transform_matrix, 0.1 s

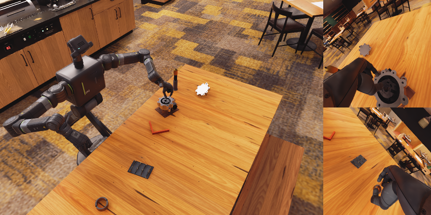R 429 -402 303, 0 0 -100, 94 34 0, 11, tips 17 29 107, 17 65 108, 6 44 74, -10 40 66, -21 39 60. L 491 384 156, 6 -6 -100, -58 -82 1, 10, tips 15 -29 125, 15 -65 125, 6 -44 74, -10 -40 66, -21 -39 59. Base. Camera 1280 -867 1383, -42 61 -67, 84 55 -2
right matrix: -0.335 0.942 0.000 0.429 0.942 0.335 -0.003 -0.402 -0.003 -0.001 -1.000 0.303; gripper: 0.011; thumb: 0.017 0.029 0.107; index: 0.017 0.065 0.108; middle: 0.006 0.044 0.074; ring: -0.010 0.040 0.066; little: -0.021 0.039 0.060
left matrix: 0.815 -0.576 0.061 0.491 -0.573 -0.817 -0.056 0.384 0.082 0.011 -0.997 0.156; gripper: 0.010; thumb: 0.015 -0.029 0.125; index: 0.015 -0.065 0.125; middle: 0.006 -0.044 0.074; ring: -0.010 -0.040 0.066; little: -0.021 -0.039 0.059
base: 0.000 0.000 0.000

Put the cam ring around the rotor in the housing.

right matrix: -0.335 0.942 0.000 0.428 0.942 0.335 -0.005 -0.400 -0.005 -0.001 -1.000 0.305; thumb: 0.017 0.029 0.106; little: -0.021 0.039 0.059
left matrix: 0.815 -0.576 0.062 0.491 -0.573 -0.817 -0.059 0.387 0.084 0.013 -0.996 0.155
base: 0.002 -0.013 0.000
